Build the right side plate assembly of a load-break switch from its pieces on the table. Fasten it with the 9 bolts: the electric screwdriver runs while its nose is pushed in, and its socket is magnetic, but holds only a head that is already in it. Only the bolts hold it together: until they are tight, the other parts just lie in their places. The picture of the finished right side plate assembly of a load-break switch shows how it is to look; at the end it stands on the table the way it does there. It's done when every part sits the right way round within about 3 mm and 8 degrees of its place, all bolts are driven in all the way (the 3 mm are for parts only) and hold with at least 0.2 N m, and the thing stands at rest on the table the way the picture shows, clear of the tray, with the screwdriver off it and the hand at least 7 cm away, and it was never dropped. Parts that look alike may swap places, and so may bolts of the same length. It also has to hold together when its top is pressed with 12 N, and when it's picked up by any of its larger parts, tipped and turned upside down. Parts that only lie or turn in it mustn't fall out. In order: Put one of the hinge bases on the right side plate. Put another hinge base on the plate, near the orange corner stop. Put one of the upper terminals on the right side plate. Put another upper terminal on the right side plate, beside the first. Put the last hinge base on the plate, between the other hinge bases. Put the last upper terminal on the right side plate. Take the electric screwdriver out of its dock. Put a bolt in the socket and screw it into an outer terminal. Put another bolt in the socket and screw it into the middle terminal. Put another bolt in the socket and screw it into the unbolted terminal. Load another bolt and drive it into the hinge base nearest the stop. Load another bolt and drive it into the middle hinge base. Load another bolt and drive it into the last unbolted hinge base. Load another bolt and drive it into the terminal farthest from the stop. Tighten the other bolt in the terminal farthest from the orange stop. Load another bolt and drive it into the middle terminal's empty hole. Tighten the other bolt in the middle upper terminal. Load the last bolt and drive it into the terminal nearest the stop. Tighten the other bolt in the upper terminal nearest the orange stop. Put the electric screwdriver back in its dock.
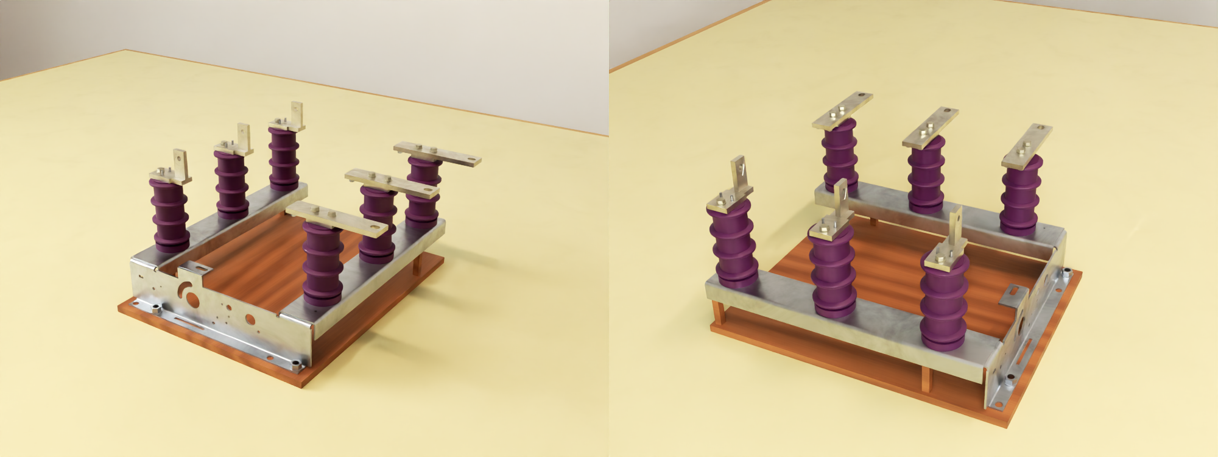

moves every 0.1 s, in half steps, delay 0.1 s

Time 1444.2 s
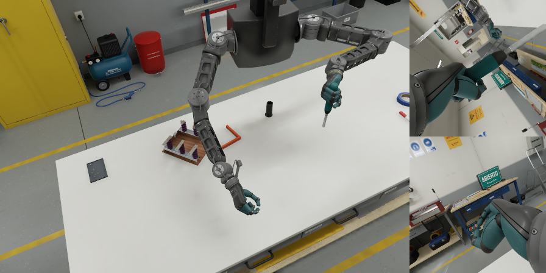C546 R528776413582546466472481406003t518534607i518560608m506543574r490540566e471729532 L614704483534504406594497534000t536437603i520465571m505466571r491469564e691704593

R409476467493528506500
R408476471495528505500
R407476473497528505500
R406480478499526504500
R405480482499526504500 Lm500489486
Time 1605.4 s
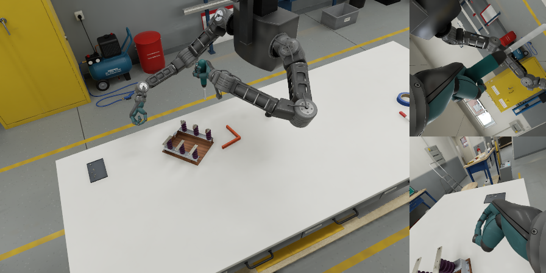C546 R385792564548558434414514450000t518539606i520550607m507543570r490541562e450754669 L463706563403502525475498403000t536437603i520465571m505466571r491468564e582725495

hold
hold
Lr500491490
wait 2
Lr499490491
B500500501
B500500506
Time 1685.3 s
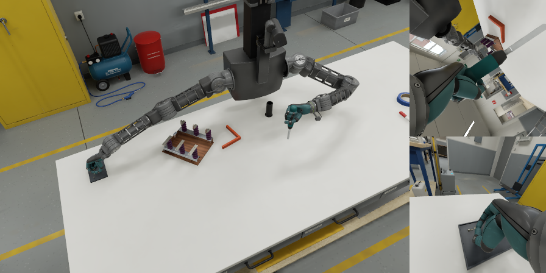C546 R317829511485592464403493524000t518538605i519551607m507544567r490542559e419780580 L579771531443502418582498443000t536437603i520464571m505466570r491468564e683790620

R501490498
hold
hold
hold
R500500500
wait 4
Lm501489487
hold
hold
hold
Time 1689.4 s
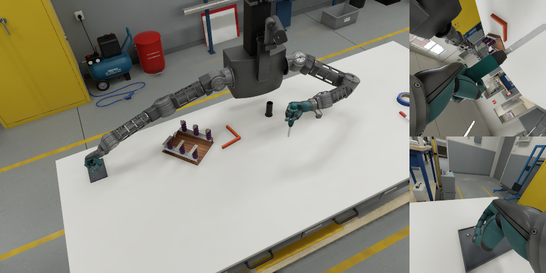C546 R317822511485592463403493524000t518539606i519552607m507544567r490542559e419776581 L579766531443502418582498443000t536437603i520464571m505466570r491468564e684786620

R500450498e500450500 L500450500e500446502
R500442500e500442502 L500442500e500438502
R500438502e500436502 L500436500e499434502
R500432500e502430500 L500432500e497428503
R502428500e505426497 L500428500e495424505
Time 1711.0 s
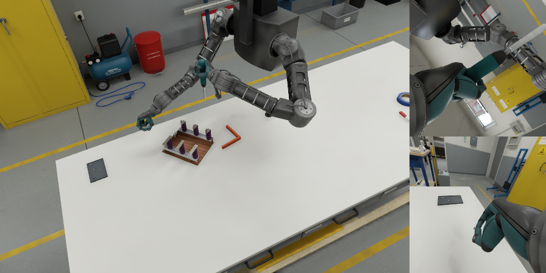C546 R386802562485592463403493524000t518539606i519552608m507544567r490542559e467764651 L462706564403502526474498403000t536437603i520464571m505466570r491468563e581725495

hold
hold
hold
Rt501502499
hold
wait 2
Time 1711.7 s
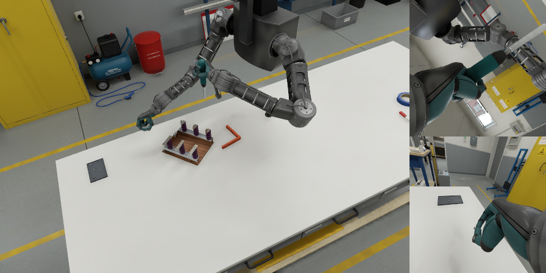C546 R386802562485592463403493524000t519539606i519551608m507544567r490542559e467764651 L462706564403502526474498403000t536437603i520464571m505466570r491468563e581725495

hold
Lr499490492
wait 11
Lr499491491
Ri500497499
Li501491486
hold
Rt500503498
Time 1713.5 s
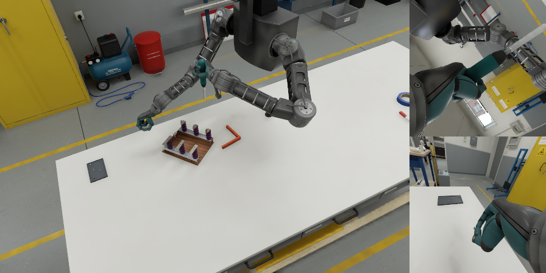C546 R386802562485592463403493524000t519539606i519551608m507544566r490542559e467764651 L462706564403502526474498403000t536437603i520464571m505466570r491468563e581725495

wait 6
Lm501489487
hold
hold
Lr499490491
Lm500489487
Li502491486
hold
hold
hold
hold
Lm499489487
hold
hold
hold
hold
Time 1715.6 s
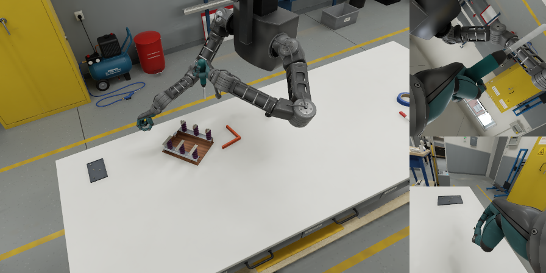C546 R386802562485592463403493524000t518539606i519551608m507544566r490542559e467764651 L462706564403502526474498403000t536437603i520464571m505466570r491468563e581725495

hold
hold
hold
Lr500490491
Lm500489488
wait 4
Lm500489487
hold
Lr499490491
hold
hold
hold
L495500497501498498500
R500500500498496499500e492498510 L488500493505496497500
R498500500495492497500 L474502488511492495500
R497498503493490498500e484498527 L461504483515488494500
R498498500491486496500 L449508476520484491500
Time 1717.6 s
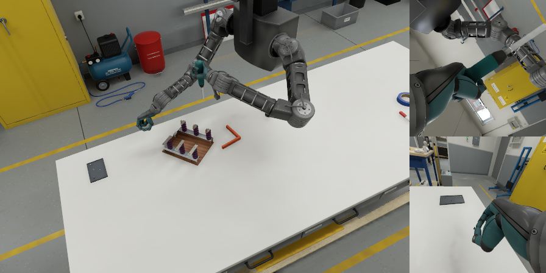C546 R386802562487591461402495520000t518539606i519551608m507544566r490542559e466764652 L458707562402503522479505402000t536437603i520464571m505466570r491468563e580726496

R499498502488484495500 L441510471524482490500
R498498500486482493500 L437514468526480489500
R498498500486482493500 L434520467526478487500
R496498501486482495500e498502519 L436524466526476487500
R497498503488480495500 L438526464526476487500r498490491
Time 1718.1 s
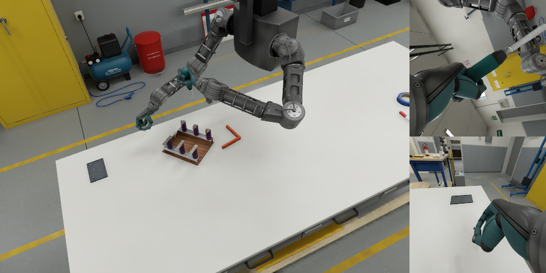C546 R386802561499586449400502505000t518539606i519551608m507544566r490542559e463764660 L441711553401509505498528404000t536437603i520464571m505466570r491468563e571729498

R500500502488480493500 L438532464526476487500
R498500500488482493500 L438536464523476486500
R498500500486482493500 L439540463523476486500
R498500500486482493500 L441544463523474486500
R496500501488482495500 L444550464521474485500
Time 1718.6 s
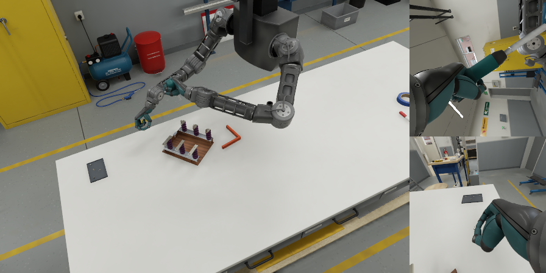C546 R386801561514579440401507487000t518539606i519551608m507544566r490542559e461763665 L424722543403522486523548415000t536437603i520464571m505466570r490468563e562730500

R496498501488482495500 L448550463519472485500r500490492
R498498499486482493500 L451552461519472487500
R498500500486482493500 L456556462518472487500
R497500503488482495500 L460560463517470486500
R496498501488482495500 L461556460515468486500m500489486
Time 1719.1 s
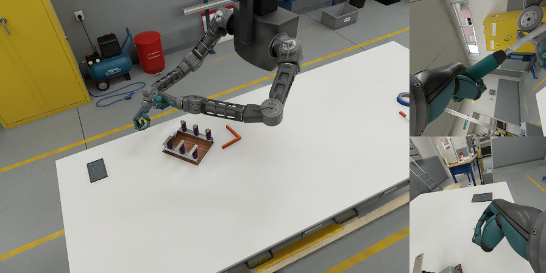C546 R386801561528571435405510469000t518539606i519551608m507544566r490542559e457760667 L411737532413537468549558434000t536437603i520464571m505466570r491468564e551728503

R497498497486482493500 L466556461513468486500
R498500499486482493500 L472558462513468486500
R500500500488482495500 L476558461511468487500r499491491
R498498499491486496500 L480554460510466489500
R498500499493490496500 L484550459508466490500e466510529
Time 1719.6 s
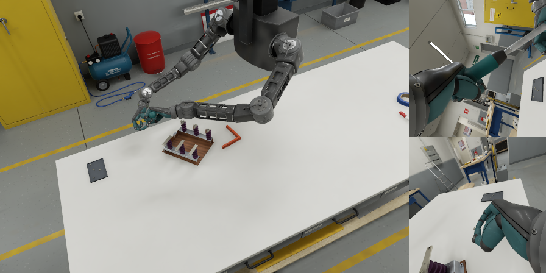C546 R386800561543561433412510453000t518539606i519551608m507544566r490542559e454757664 L403754520430550449571557459000t536437603i520464571m505466570r491468564e541729509

R500498500495492497500 L488546458506466490500
R502500500498494499500 L492538461502468493500
R500500500498498500500 L496530468503470495500
L498522476503476495500
L500514484501484498500
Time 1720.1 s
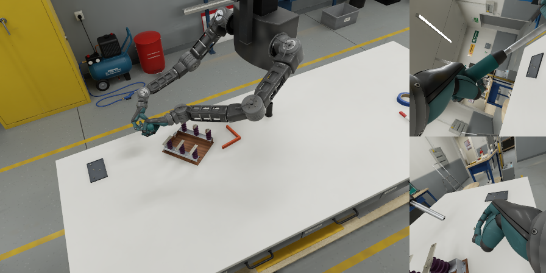C546 R386800561547558434415510448000t518539606i519551608m507544566r490542559e453756661 L402765509451556433583554485000t536437603i520464571m505466570r491468563e533733517

L500504490500492498500
L501500496
L500498500502500500500e499494496
hold
hold
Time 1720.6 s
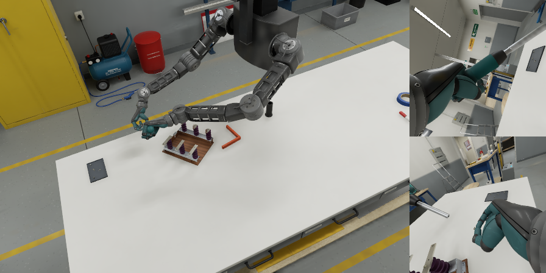C546 R386800561547558434415510448000t518539606i519551608m507544566r490542559e453756662 L402767508456556430584553489000t536437603i520464571m505466570r491468563e531733519

hold
L500498500502500501500
hold
Lm500489487
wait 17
Lr500490491
hold
hold
Rt500502499i501497498
hold
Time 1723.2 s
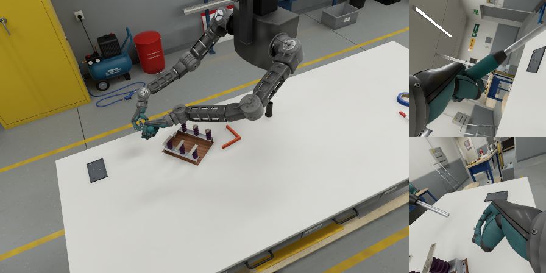C546 R386800561547558434415510448000t518539606i519551608m507544566r490542559e453756662 L402767508455556431584553489000t536437603i520464571m505466570r491468563e532733519

hold
Li501491486r499490491
hold
hold
hold
hold
hold
hold
hold
hold
hold
hold
hold
hold
hold
Li502491486
hold
Lr499490491
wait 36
Rt501503499
hold
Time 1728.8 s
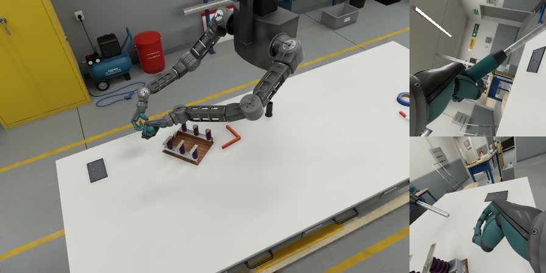C546 R386800561547558434415510448000t518539606i520551608m507544566r490542559e453756662 L402767508455556431584553489000t536437603i520464571m505466570r491468563e532733519

hold
hold
Lr498490492
hold
hold
hold
hold
Lr500490491
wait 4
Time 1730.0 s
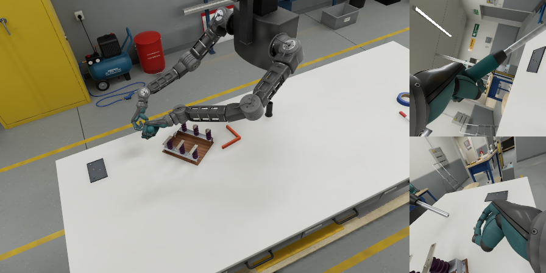C546 R386800561547558434415510448000t519539606i520551608m507544566r490542559e453756662 L402767508455556431584553489000t536437603i520464571m505466570r491468564e532733519

L499500502503498497500
L498506507503496495500
L497512513504494493500
L497520519508492490500
L496524524507488488500
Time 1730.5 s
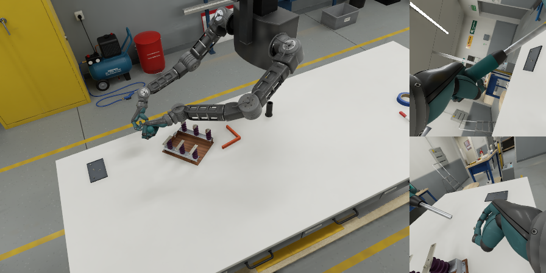C546 R386800561547558434415510448000t519539606i520551608m507544566r490542559e453756662 L402769509460560430586550493000t536437603i520464571m505466570r491468564e530734521

L495528528507488488500
L493526531508490490500
L494520524506492490500
L494514516504494493500r499491491
L496508509
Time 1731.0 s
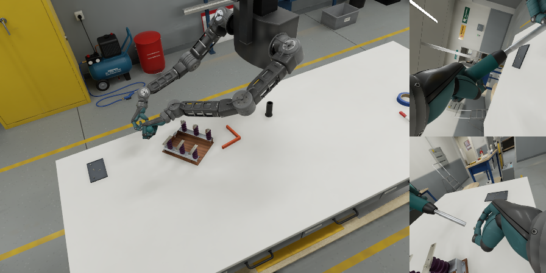C546 R386800561547558434415510448000t519539606i520551608m507544566r490542559e453756662 L401776516473566430591541504000t536437603i520464571m505466570r491468564e524735529

L498502507
hold
hold
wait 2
Ri500498499
hold
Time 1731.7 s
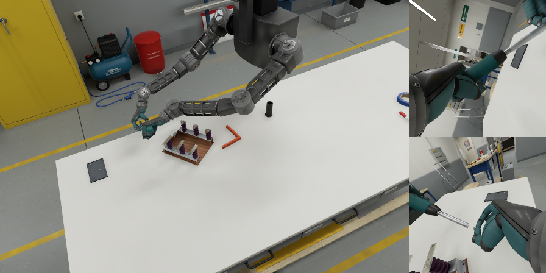C546 R386800561547558434415510448000t519539606i520551608m507544566r490542559e453756662 L400777517474567431591540504000t536437603i520464571m505466570r491468563e522735531

hold
hold
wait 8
Rt500503498
hold
hold
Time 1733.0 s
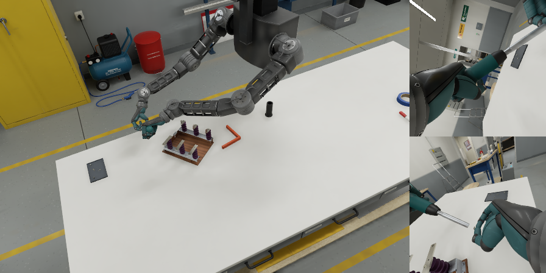C546 R386800561547558434415510448000t519539606i519551608m507544566r490542559e453756662 L400777517474567431591540504000t536437603i520464571m505466570r491468563e522735531

Lr500490491
hold
hold
hold
hold
hold
hold
hold
Lr499490491
hold
hold
hold
hold
hold
hold
hold
hold
hold
hold
hold
hold
hold
hold
hold
hold
Lr498490491
hold
hold
hold
hold
Lr499490491
hold
Lr500490491
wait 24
L500500500r499490492
L497504503502498500500
L494510508
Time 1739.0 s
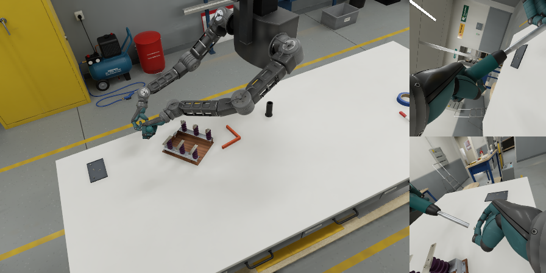C546 R386800561547558434415510448000t519539606i519551608m507544566r490542559e453756662 L400778517474567431591540504000t536437603i520464571m505466570r491468564e522735531

L495510512
R498498500 L498506507501498498500
L497502505
L497500503502500500500
hold
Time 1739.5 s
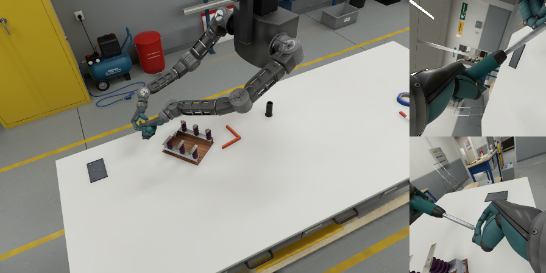C546 R386800561547558434415510448000t518539606i519551608m507544566r490542559e453756662 L399780519476567430592539506000t536437603i520464571m505466570r491468564e521735535

L499502502
L499500502r499491491
L499498502
L499496502
Lm500489488
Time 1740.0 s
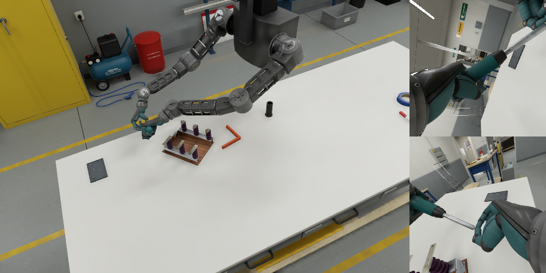C546 R386800561547558434415510448000t518539606i519551608m507544566r490542559e453756662 L399780520475568431592539506000t536437603i520464571m505466570r491468563e520736535

hold
L500498502
L500500502
Lm500489487
L498500499
